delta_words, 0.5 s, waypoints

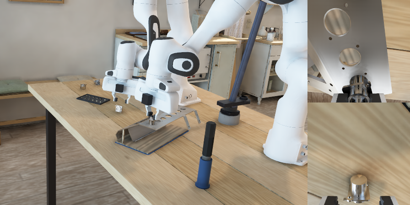R -114 541 1653, -4 99 -13, 95 0 -30, 46. L 36 452 1235, -5 100 -5, 67 0 -74, 24. Camera 595, 3 31 95, 100 -8 0

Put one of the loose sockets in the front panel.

R right 0 L left 3 down 1 near 1 tipaway 3 tipright 3 close 23
